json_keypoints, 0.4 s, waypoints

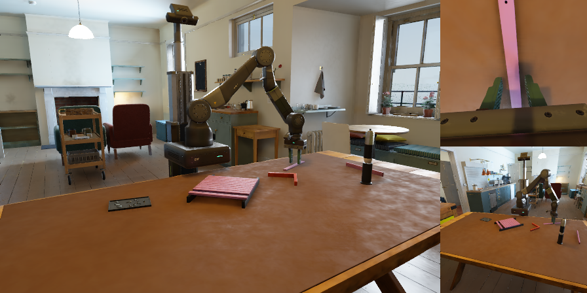R 288 461 28, 0 2 -100, -94 -34 -1, 35. Base. Camera 1447 -700 415, -84 50 -19, 51 86 -1
{"arm": {"points": [288.0, 458.9, 147.8, 314.3, 470.9, 28.1, 262.3, 451.8, 27.5]}, "base": [0.0, 0.0, 0.000]}

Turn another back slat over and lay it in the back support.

{"arm": {"points": [289.7, 456.5, 135.8, 314.8, 466.5, 16.1, 266.6, 448.7, 15.5]}, "base": [-0.1, 0.1, 0.000]}
